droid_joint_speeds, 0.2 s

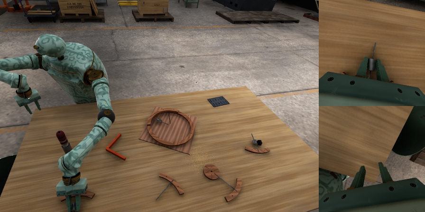R joints 126 13 -89 106 -111 111 -15, 464 3 870, 0 -1 -100, 95 -31 0, 38. L joints 94 50 -64 52 -146 74 14, 755 565 777, 50 31 -81, 52 -85 0, 23. Torso joints 116. Base. Camera 865 965 1631, -70 -27 -66, -42 91 6

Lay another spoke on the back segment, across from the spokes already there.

[-0.03, 0.11, 0.07, -0.02, 0.10, -0.04, -0.22, 0.65, 0.08, 0.05, -0.03, 0.11, -0.02, 0.13, -0.02, 0.88, 0.000, 0.000, 0.000, 0.00]
